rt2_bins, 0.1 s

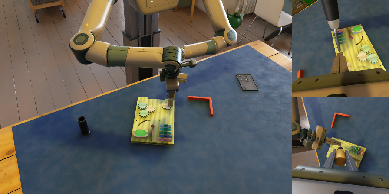R 557 -201 1006, -27 23 -93, 85 -39 -35, 34. L 497 -151 844, 45 -37 -81, -64 -77 0, 2. Base. Camera 1206 -673 1736, -64 34 -69, 47 88 0

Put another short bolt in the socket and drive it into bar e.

0 128 128 128 128 128 128 254 128 128 129 128 128 128 255 128 128 128
